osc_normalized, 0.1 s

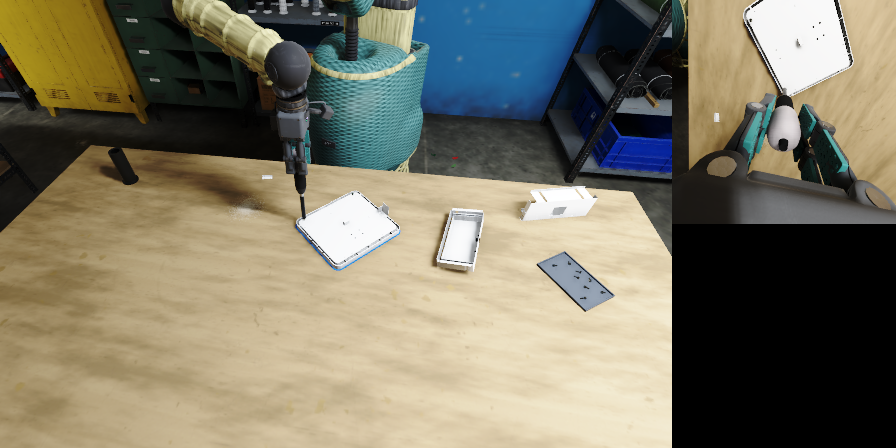R 592 177 214, -1 0 -100, 90 43 -1, 33. Base. Camera 1134 634 750, -57 -37 -73, -54 84 -1

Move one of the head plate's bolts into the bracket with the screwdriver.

[0.004, 0.000, 0.000, 0.000, 0.000, 0.000, 0.99, 0.000, 0.000, 0.000]
